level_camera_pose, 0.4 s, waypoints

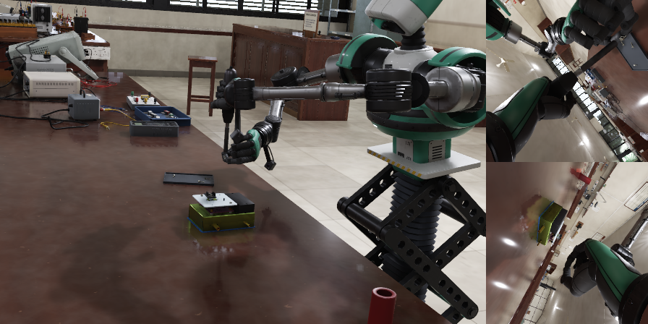R -23 421 1582, -90 23 -37, 37 -2 -93, 0, tips 18 40 106, 19 53 108, 7 44 70, -10 41 62, -21 40 56. L -69 265 1616, -79 9 61, -61 -13 -78, 0, tips 35 -64 103, 20 -40 66, 6 -38 66, -9 -35 62, -22 -33 59. Base. Camera 540, 2 26 97, 100 -8 0
R494605645410523463537498407000t500500500i500500500m500500500r500500500l500500500 L483566654421509561439487422000t500500500i500500500m500500500r500500500l500500500 B500500500

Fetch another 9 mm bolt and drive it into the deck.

R495606646410523464536498407000t500502499i500498499m500500499 L483566654422510561438487423000t500500499i501494492m500493493r499493493l501493490
